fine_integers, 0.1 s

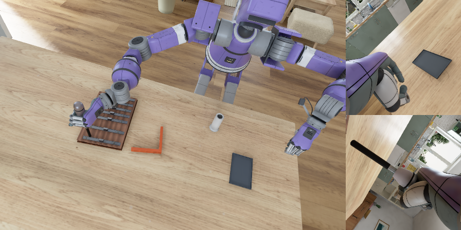R 702 -570 184, 33 -94 -6, 94 33 -5, 0, tips 35 64 102, 20 38 68, 5 37 67, -10 34 61. L 522 289 143, 0 0 -100, -94 34 0, 1, tips 17 -35 106, 19 -59 108, 6 -44 74, -10 -40 66. Base. Camera 1077 -156 902, -59 -5 -81, -26 96 13
70213,-57010,18393,9658,14252,-9727,0,3527,6429,10206,1970,3780,6778,543,3676,6724,-950,3363,6148,52175,28928,14325,18016,-25693,15,123,1743,-3513,10636,1870,-5896,10758,640,-4375,7393,-1026,-4007,6592,0,0,0

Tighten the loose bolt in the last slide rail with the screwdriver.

70301,-52664,19393,9380,14376,-9470,0,3477,6552,10131,2019,4576,5676,541,4388,5839,-975,4217,5518,52129,28977,14337,18018,-25693,24,107,1755,-3545,10639,1881,-5818,10757,637,-4367,7388,-1029,-4039,6546,-2,-1,0
